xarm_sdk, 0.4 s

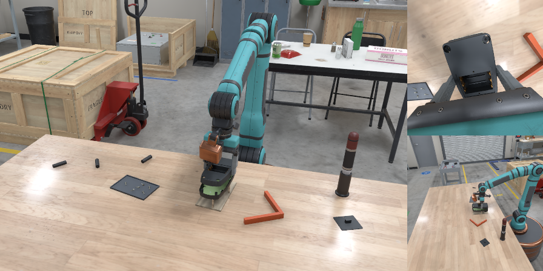R 532 -40 98, 8 0 -100, 10 99 0, 89. Camera 1648 191 787, -87 -23 -44, -26 97 1
arm.set_servo_cartesian([532.1, -39.8, 98.4, 179.8, 4.6, 174.2])
arm.set_gripper_position(686)

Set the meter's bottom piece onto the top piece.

arm.set_servo_cartesian([531.4, -44.3, 82.4, 180.0, 4.6, 174.2])
arm.set_gripper_position(610)
